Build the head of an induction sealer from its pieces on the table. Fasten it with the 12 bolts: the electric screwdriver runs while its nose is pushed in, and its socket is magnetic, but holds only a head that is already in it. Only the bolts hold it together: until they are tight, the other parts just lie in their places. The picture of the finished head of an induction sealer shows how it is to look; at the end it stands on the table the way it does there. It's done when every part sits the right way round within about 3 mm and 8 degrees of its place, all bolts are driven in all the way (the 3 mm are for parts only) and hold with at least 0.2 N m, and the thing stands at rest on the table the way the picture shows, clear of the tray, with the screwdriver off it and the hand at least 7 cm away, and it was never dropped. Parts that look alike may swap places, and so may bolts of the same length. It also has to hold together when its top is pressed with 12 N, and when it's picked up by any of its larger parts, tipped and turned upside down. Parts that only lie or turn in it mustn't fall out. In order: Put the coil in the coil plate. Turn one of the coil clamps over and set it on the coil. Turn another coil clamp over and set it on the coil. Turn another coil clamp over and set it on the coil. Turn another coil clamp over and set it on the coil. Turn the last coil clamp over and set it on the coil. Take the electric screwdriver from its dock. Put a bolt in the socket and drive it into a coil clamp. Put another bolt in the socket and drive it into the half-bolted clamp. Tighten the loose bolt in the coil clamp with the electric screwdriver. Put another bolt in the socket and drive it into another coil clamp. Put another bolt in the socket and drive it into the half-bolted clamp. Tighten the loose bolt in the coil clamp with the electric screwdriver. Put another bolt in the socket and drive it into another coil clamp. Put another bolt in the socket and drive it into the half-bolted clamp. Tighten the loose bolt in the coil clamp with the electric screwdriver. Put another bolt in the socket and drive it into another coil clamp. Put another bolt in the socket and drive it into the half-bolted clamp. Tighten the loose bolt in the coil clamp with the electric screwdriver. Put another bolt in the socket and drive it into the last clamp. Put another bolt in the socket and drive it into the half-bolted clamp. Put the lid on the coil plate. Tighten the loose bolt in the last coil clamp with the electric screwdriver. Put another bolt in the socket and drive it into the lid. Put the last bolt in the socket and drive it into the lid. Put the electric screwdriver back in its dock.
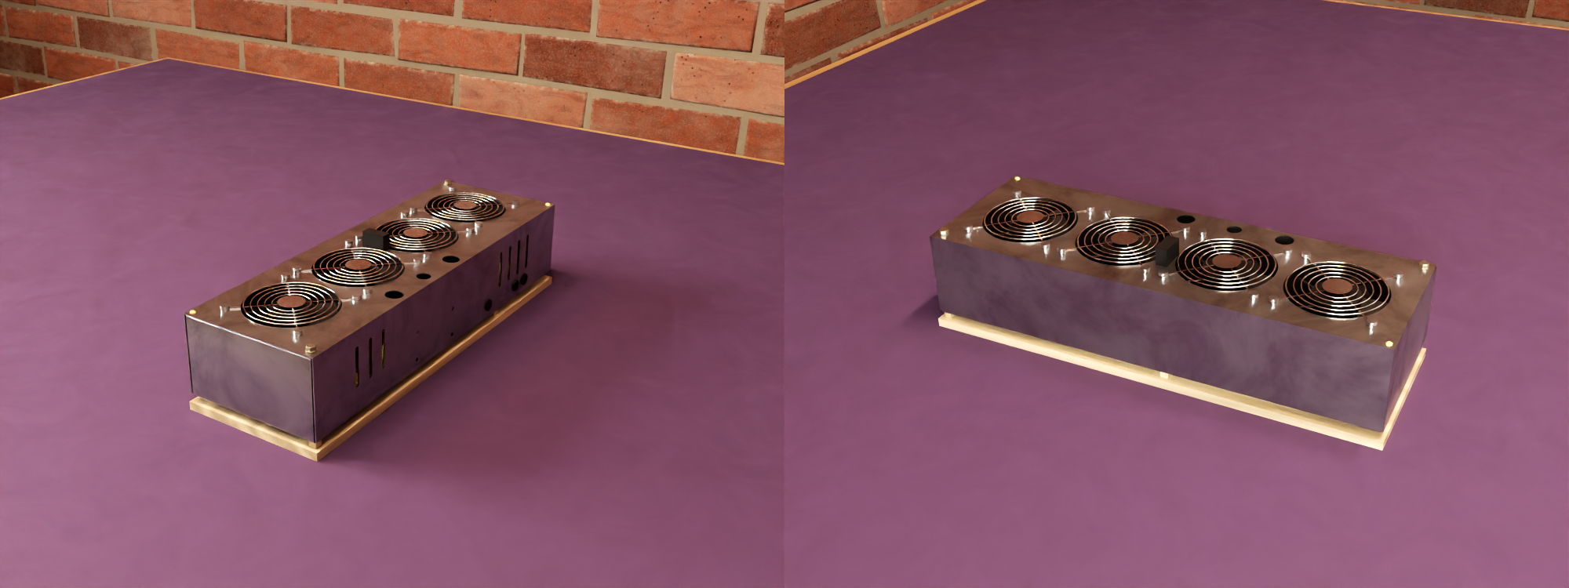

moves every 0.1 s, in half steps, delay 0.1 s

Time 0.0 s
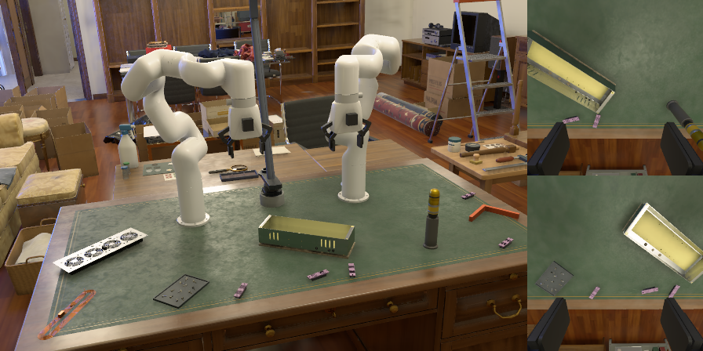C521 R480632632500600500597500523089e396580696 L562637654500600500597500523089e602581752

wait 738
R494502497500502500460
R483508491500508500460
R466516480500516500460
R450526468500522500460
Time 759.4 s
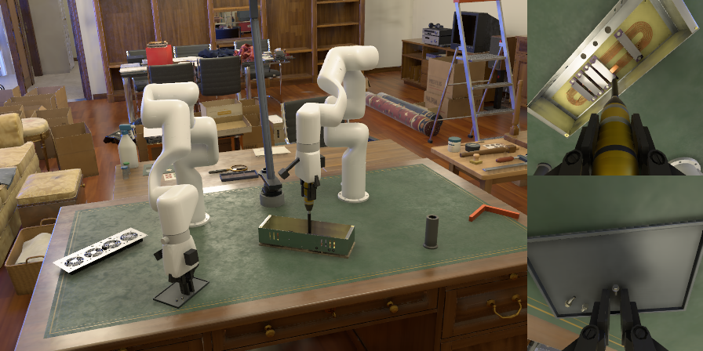C521 R433712570508599494560500580011e426587655 L529674646499600500458500591032e577576734

L504500503
L503500501
L499500498
hold
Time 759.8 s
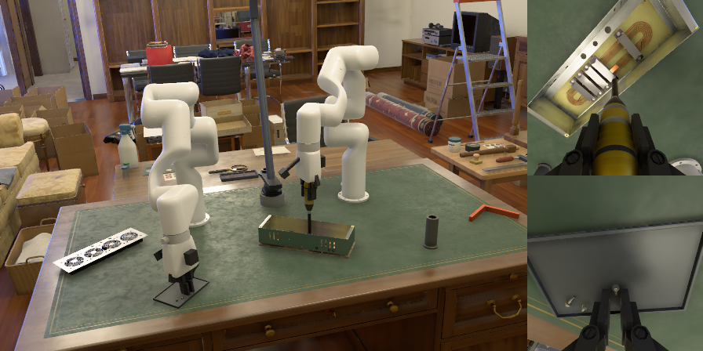C521 R433712570508599494560500580011e426587655 L529674646499600500458500591032e577576734

hold
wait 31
R500504500500500500495
R500504500500500500495 L501502502
R500504500499498498495 L501506502
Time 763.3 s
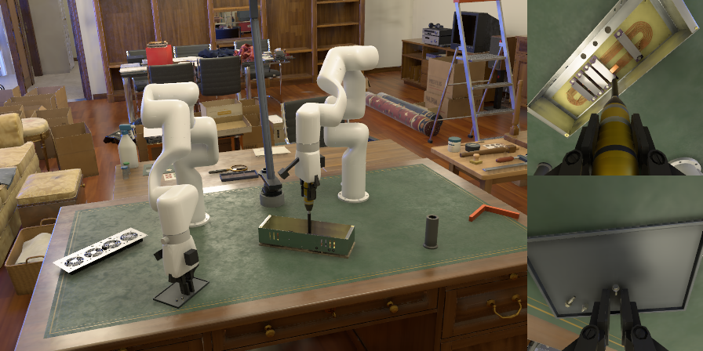C521 R433712570508599494560500580004e427587655 L529674646499600500458500591032e577576734

R498504501499500498495 L501508502
R498504501500500500500 L499510503
L501510502
L501512502
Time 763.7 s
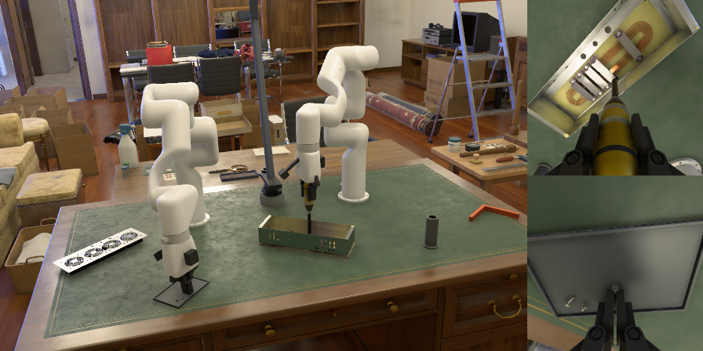C521 R433712570508599494559500581002e426587655 L529674646499600499458500591032e577576734

hold
L502510503
hold
L501510502
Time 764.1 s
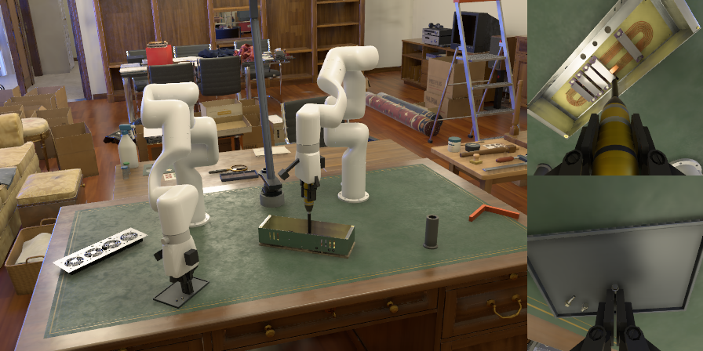C521 R433712570508599494559500581002e426587655 L529675646499600499458500591032e577576734

hold
L501510502
hold
hold
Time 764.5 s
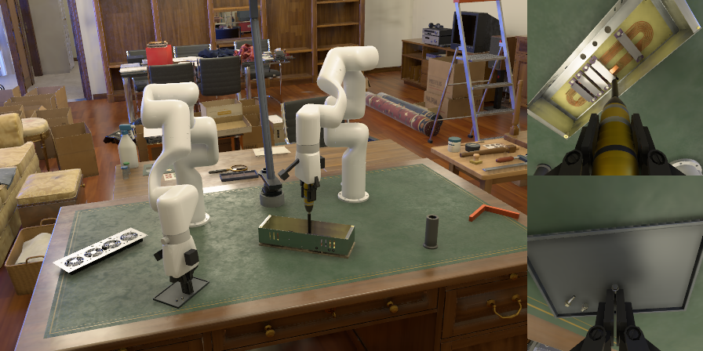C521 R433712570508599494559500581002e426587655 L529675646499600500458500591032e577576734

L501506502
L501502502
L501498502
L501498502
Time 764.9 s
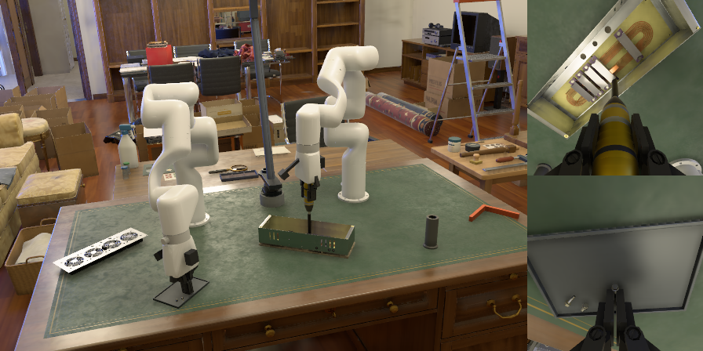C521 R433712570508599494559500581002e426587655 L529674646499600500458500591032e577576734

L500500500
L500500500
hold
hold
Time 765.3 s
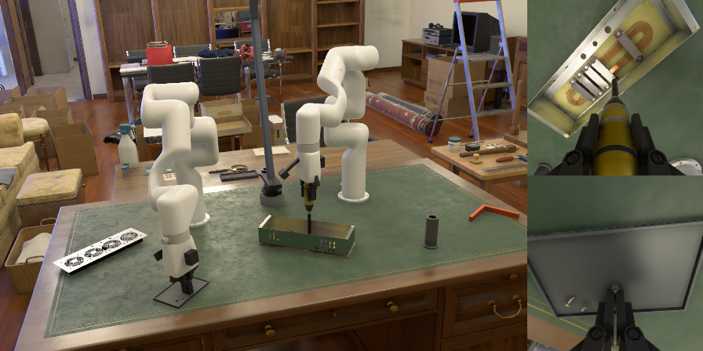C521 R433712570508599494559500581002e426587655 L529674646499600499458500591032e577576734

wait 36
R499492503500498500500 L499498498500496500500
R502476503501496497500 L499494498500490500500
R514458504502476495500 L498492497500490500500
R527450508501452490500 L498490497
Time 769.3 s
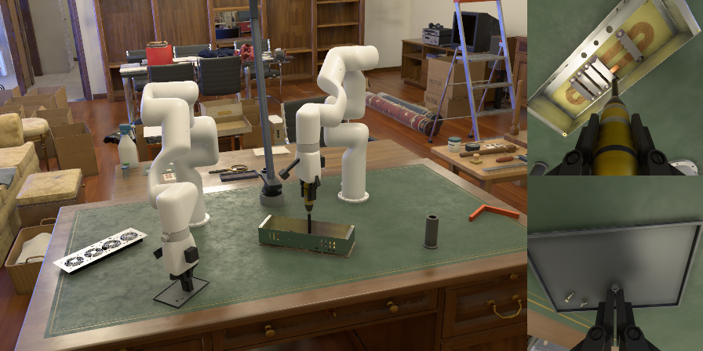C521 R434708571510599494554499584002e426585658 L529674646499600500454500589032e577576734

R544458517501430486500
R545470518499422482500 L499492498
R548484521498418480500
R550492520496418477500
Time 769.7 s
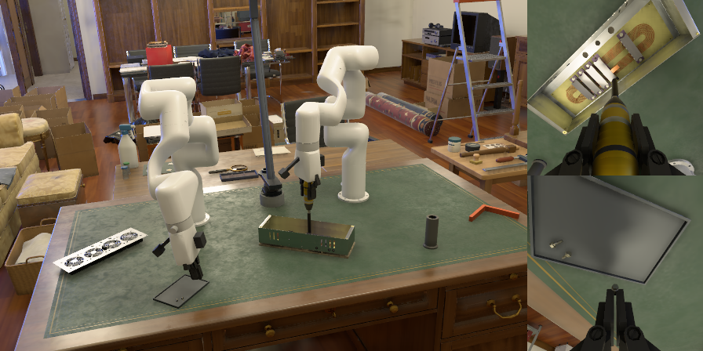C521 R443702575522598502504497600002e423584661 L529673646499600500454500589032e577576734

R552498519492418474500
R549502518489418472500
R547500517486420471500
R547500517482422469500
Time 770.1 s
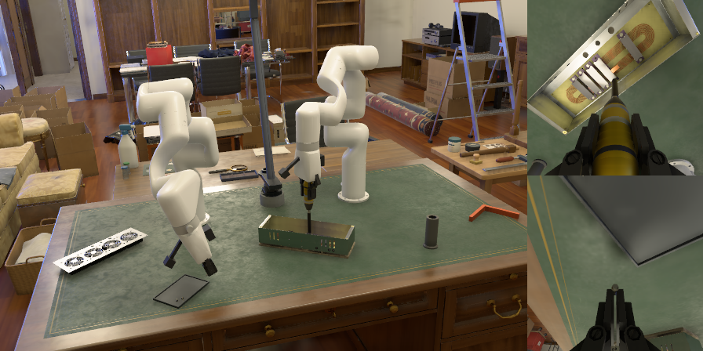C521 R453702579535593512449508586002e421585658 L529673646499600500454500589032e577576734

R548498519480424468500
R548500519478424464500
R549498518475424464500
R548498519474428462500e475514480
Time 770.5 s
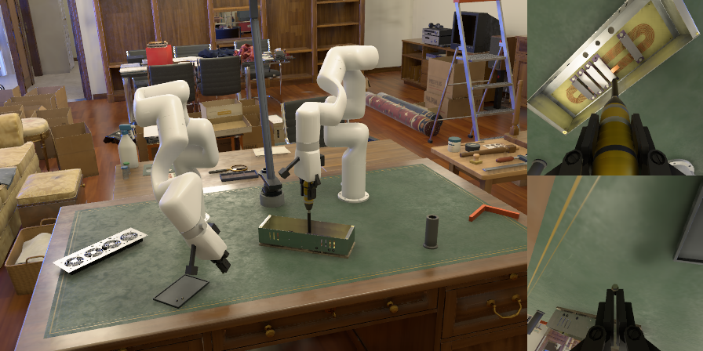C521 R463701582548586521418535545002e418587655 L529673646499600500454500589032e577576734

R548498521470430459500
R546500520468434459500
R547498517467434457500
R549498518464436456500
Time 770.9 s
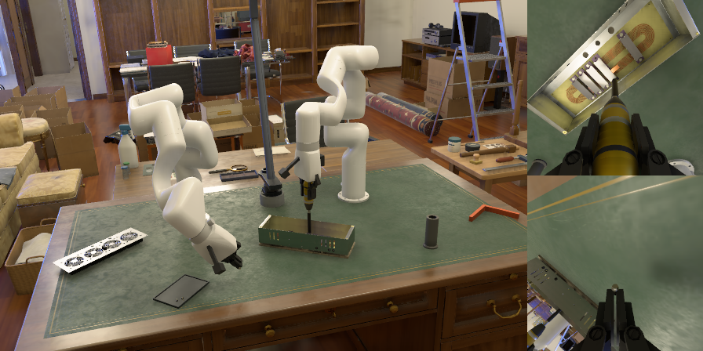C521 R473701587559576529423563493002e414590651 L529673646499600500454500589032e577576734

R546498516461440455500
R547498515459442452500
R547498515458444450500
R548500519455446449500
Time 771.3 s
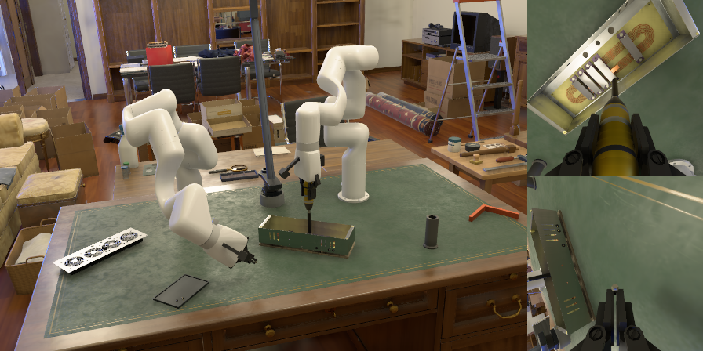C521 R482700590568564536458574447002e409596645 L529673646499600500454500589032e577576734

R549500523453450449500
R549498518452452447500
R549498518451456445500
R548498516450458443500
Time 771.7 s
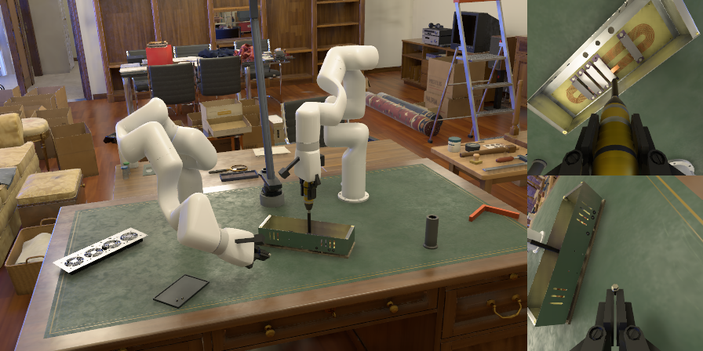C521 R492700594576550542507557418002e402604640 L529673646499600500454500589032e577576734

R543498515455466452500e465552474
R532498512465476462500
R525498507472484470500
R524500510473484472500
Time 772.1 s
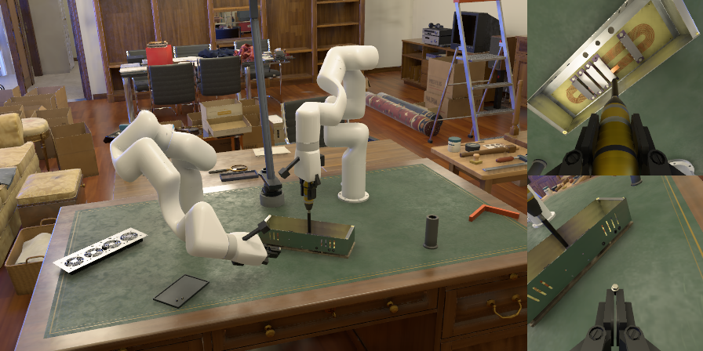C521 R500700596581539545537527411002e396613635 L529673646499600500454500589032e577576734

R531500515473484472500
R543498519471484468500
R541498520479488475500
R535498517
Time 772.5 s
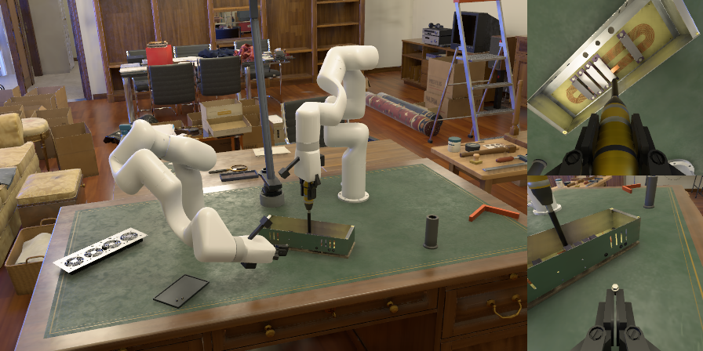C521 R507700600582531548550502413002e395620632 L529673646499600500454500589032e577576734

R519498510
hold
R500500500498502501500
hold
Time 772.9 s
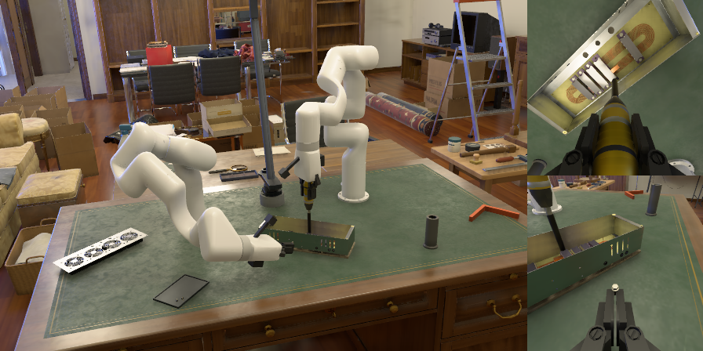C521 R510700601583530547549500413002e395620632 L529673646499600500454500589032e577576734

hold
hold
hold
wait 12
L500494500
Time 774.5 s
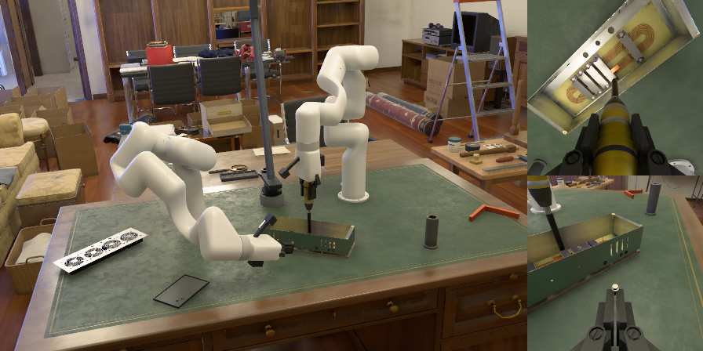C521 R510700601583531547549500413002e395620632 L529673646499600500454500589032e577576734

L500482500
L500464500
L498440501
L494422494
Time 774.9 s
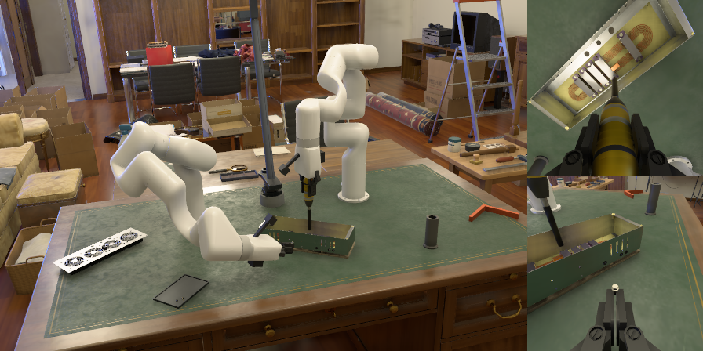C521 R510700601583531547549500413002e395620632 L529667646499600499454500589032e577576737

L488418475
L482432453502502499500
L474452425
L464470408500504500500
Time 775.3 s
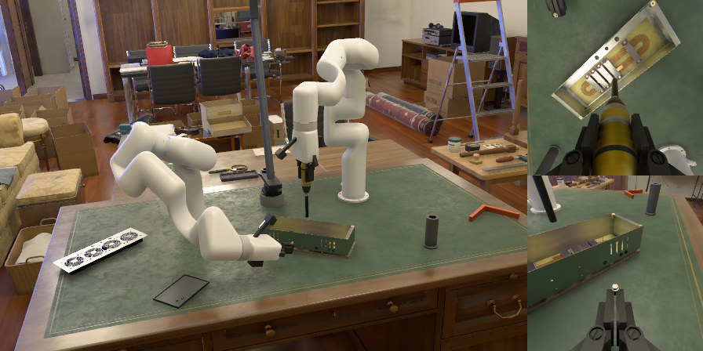C521 R510700601583531547549500413002e395620632 L526653637499600499455500589032e577576730

L460486401500504500500
L459494403500504500500
L459498403500504500500
L462500409
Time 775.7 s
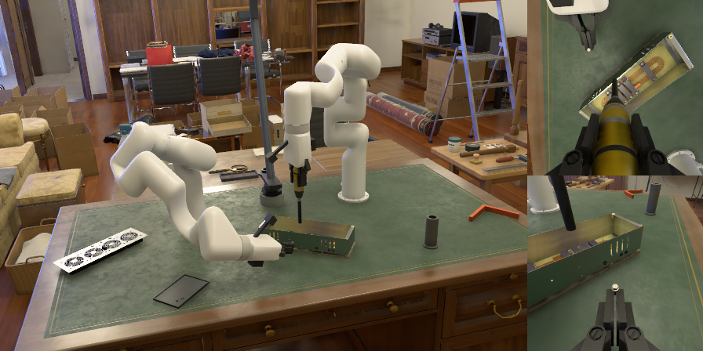C521 R510700601583531547549500413002e395620632 L518651617500600500457500590032e574580708

L468504419498502501500
L476508440498502501500
L483512461498502501500
L491514480
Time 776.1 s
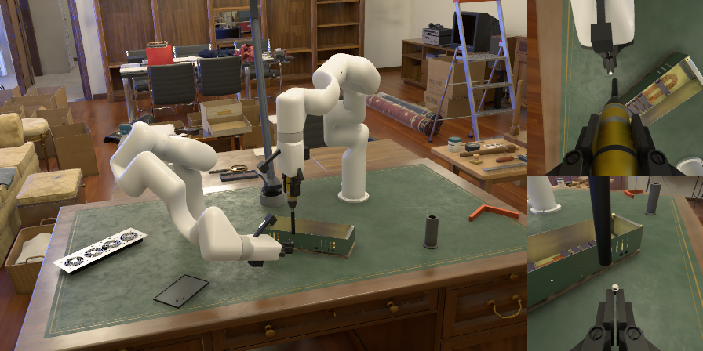C521 R510700601583531547549500413002e395620632 L513653604499600500458499591032e570587694

hold
hold
hold
hold
hold
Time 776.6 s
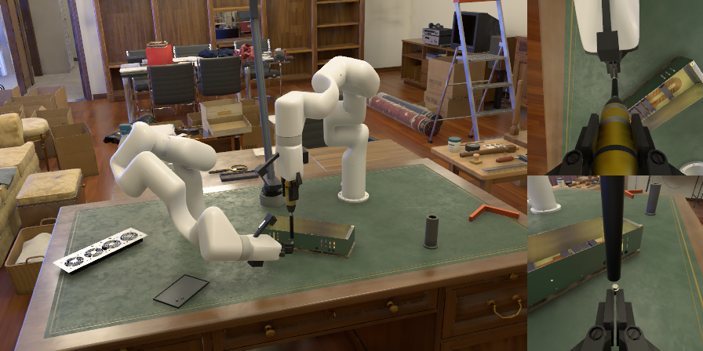C521 R510700601583531547549500413002e395620632 L512654603499600500458500591032e570588693

L500498500
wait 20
L500500500
L502506499
L502514499
L502516499
L500512500
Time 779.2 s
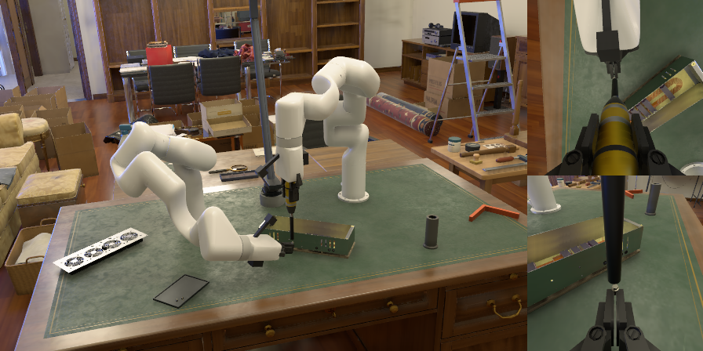C521 R510700601583531547549500413002e395620632 L513657603499600500458500591032e570588693

L500506500
L502504499
L502502499
hold
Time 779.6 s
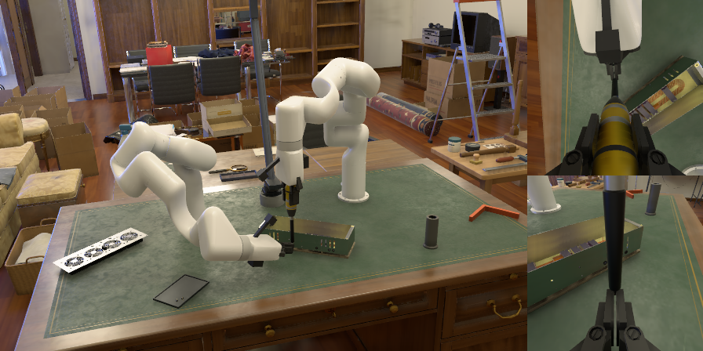C521 R510700601583531547549500413002e395620632 L513658603499600500458500591032e570588693

hold
hold
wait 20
L500500500500490500500
L500500500500472500500
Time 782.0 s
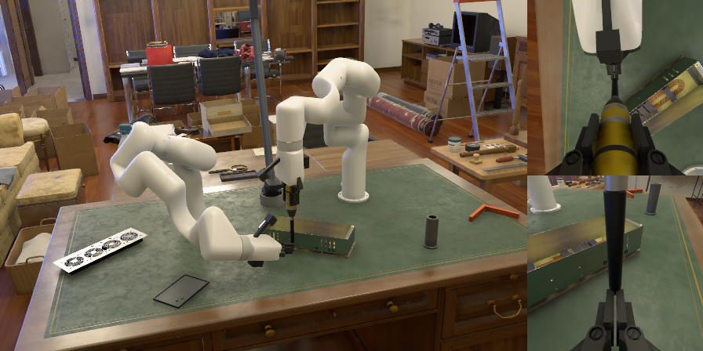C521 R510700601583531547549500413002e395620632 L513658603499600500456500590032e570588693

L500500500500454500500
L500498500499442498500
R499500498 L500498500499436498500
L500498500500430500500
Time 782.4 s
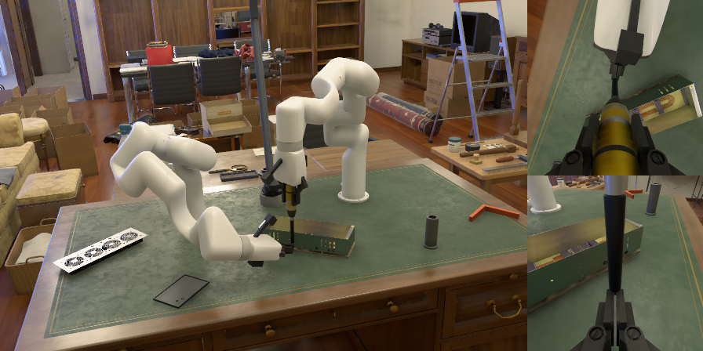C521 R510700601583531547549500413002e395620632 L513658603499600499426500567032e569588694

L500498500500452500500
L500498500502494499500
L500496500501502497500
L500496500500470500500
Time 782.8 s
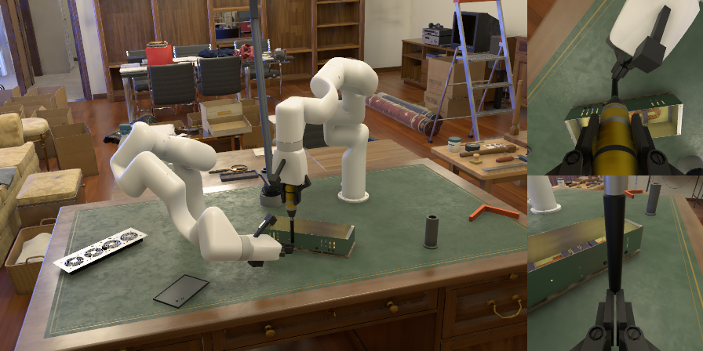C521 R510700601583531547549500413002e395620632 L513658603500600499415500553032e569588694

L501496502500436500500
L501498502500426500500
L500498500502424499500
L500498500502422499500
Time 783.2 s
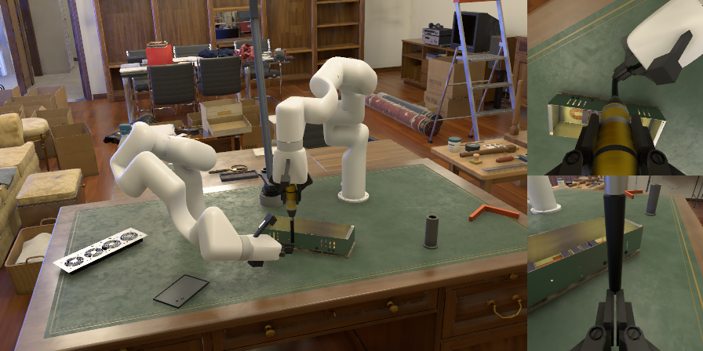C521 R510699601583530547549500413002e395620632 L513658603500600499400500507032e568587695

L502498499500444500500
L500498500500486500500
L500498500502512499500
L500498500
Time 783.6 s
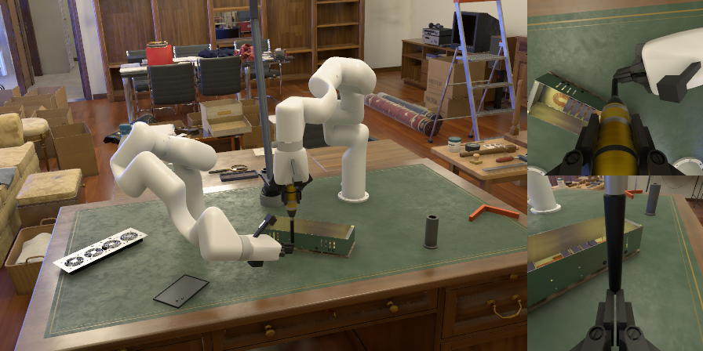C521 R510700601583531547549500413002e395620632 L513659603500600499401500488032e567587695

L500496500500502500500
L500496500500498500500
R500500500
hold
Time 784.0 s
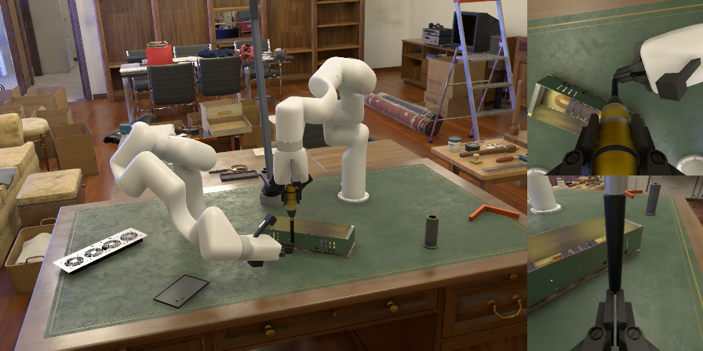C521 R510699601583530547549500413002e395620632 L513658603500600499401500489032e567587695

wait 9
L500498500
hold
R500502500500500500514
R500502500500500500510
hold
hold
hold
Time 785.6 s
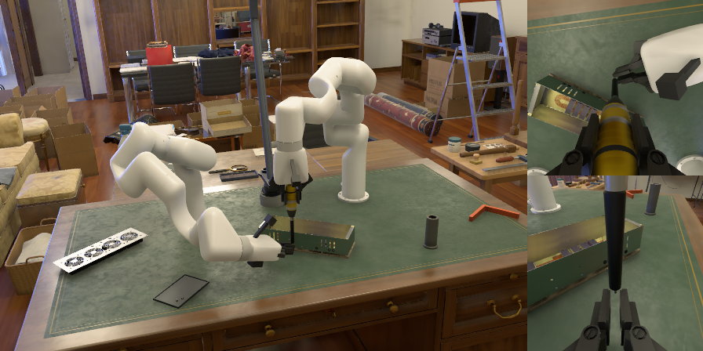C521 R509700601583530547549500413016e395620632 L513658603500600499401500489032e567587695

L500500500
hold
hold
hold
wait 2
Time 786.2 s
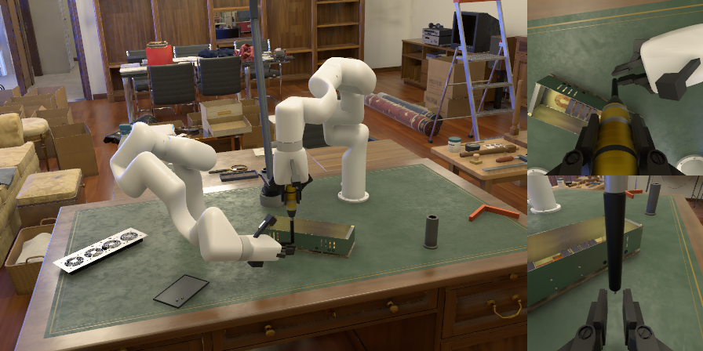C521 R510700601583530547549500413016e395620632 L513659603500600499401500489032e567588695

hold
hold
hold
hold
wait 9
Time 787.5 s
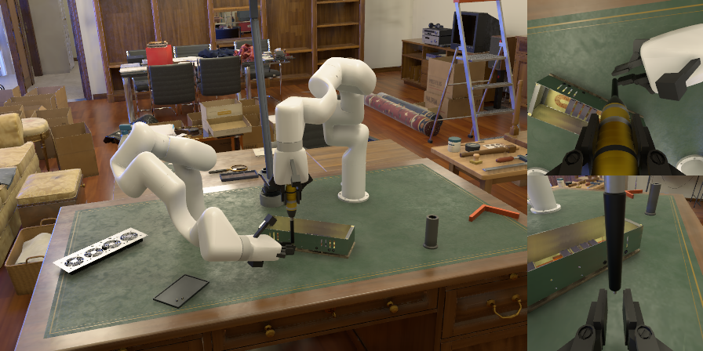C521 R510700601583530547549500413016e395620632 L513659603500600499401500489032e567588695

hold
hold
hold
hold
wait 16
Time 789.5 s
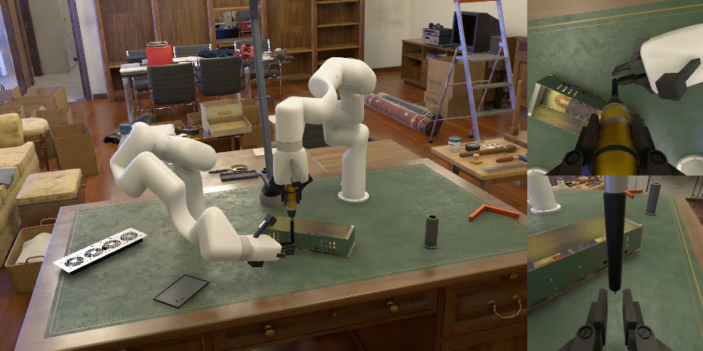C521 R510700601583530547549500413016e395620632 L513659603500600499401500489032e567588695

hold
R497500499 L500496500
R486500492 L500486500
R472500483 L501476502
R458492475 L508476514
R455478477501500502500 L514484533
